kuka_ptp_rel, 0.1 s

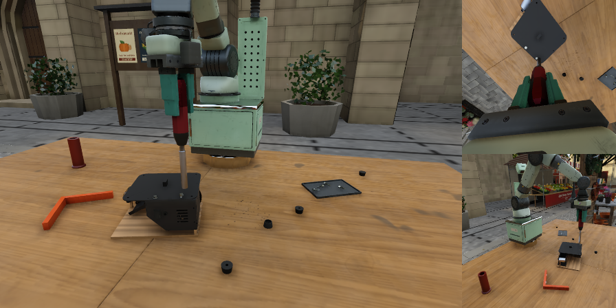R joints 9 31 21 99 -14 53 -53, 488 25 284, 0 0 -100, -94 33 0, 30. Camera 934 229 353, -92 -21 -32, -22 97 0

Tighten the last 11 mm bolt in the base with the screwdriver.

PTP_REL {A1 0.10, A2 0.31, A3 -0.07, A4 -0.47, A5 -0.05, A6 0.16, A7 -0.22}
GRIP(0.0)
